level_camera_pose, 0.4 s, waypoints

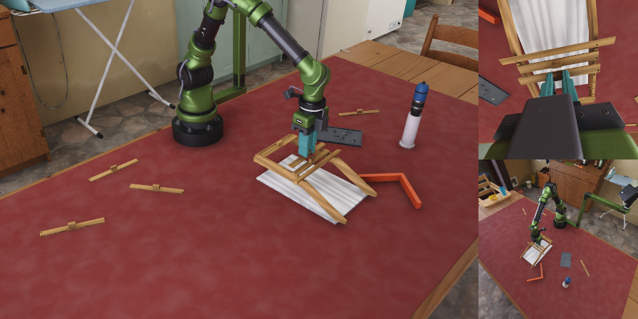R 188 659 977, 0 100 0, -69 0 -72, 17. Camera 771, 0 58 82, 100 -1 0
R547665494500600500431500428017

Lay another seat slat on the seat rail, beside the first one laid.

R547668495500600500431500428015
